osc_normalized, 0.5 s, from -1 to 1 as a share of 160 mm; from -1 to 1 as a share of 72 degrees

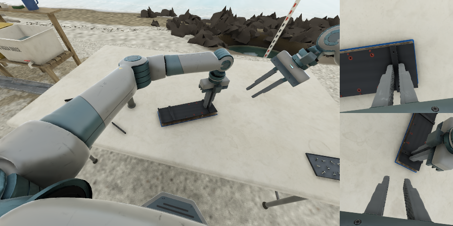R 650 -231 937, -1 50 -86, 70 62 35, 30. L 660 -61 798, 0 1 -100, 48 -88 -1, 11. Base. Head 14 50. Camera 131 17 1321, 62 16 -77, 24 -97 0

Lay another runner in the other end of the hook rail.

[0.000, 0.000, 0.000, 0.000, 0.000, 0.000, 0.53, 0.002, -0.001, -0.034, 0.000, 0.000, 0.000, 1.00, 0.000, 0.000, 0.000, 0.000, 0.000]
